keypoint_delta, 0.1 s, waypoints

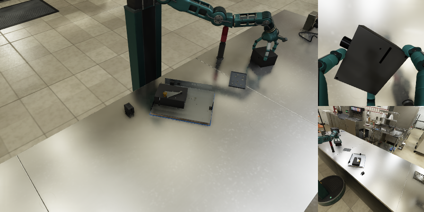R 675 860 1388, 1 100 0, -96 0 -28, 124, tips 0 -61 154, 66 38 153, -64 37 153. Base. Camera 932, 0 69 72, 100 0 0

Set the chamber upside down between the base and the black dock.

R500482500484500496513498504t500521498i455479500m545479499 B500500500
